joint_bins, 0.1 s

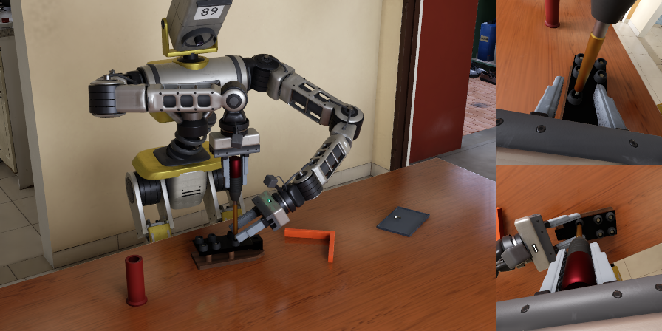R joints 105 20 -95 88 -76 90 73, 457 -49 220, 0 0 -100, -11 -99 0, 32. L joints 69 31 -92 83 -43 41 -79, 455 -42 79, -9 -88 -47, -99 11 0, 44. Torso joints 357. Base. Camera 1903 -668 916, -84 38 -39, 41 91 0

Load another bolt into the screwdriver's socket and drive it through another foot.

127 128 128 128 127 127 128 50 128 128 128 128 128 128 128 101 128 128 128 128
